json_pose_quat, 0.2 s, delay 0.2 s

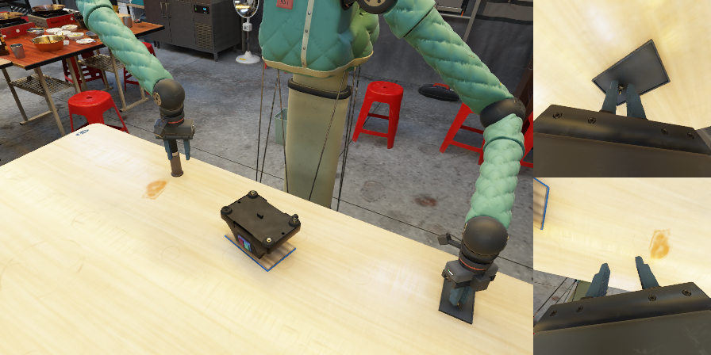R 614 -163 182, 0 0 -100, 50 -87 0, 46. L 576 712 26, 8 7 -99, -69 73 0, 16. Camera 1282 542 797, -70 -40 -60, -50 86 2
{"right": {"position": [0.614, -0.163, 0.182], "rotation": [0.000, 0.966, 0.260, 0.001], "gripper": 0.046}, "left": {"position": [0.576, 0.712, 0.026], "rotation": [0.050, -0.369, 0.928, 0.019], "gripper": 0.016}}

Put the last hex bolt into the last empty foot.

{"left": {"position": [0.576, 0.712, 0.018], "rotation": [0.051, -0.369, 0.928, 0.019]}}
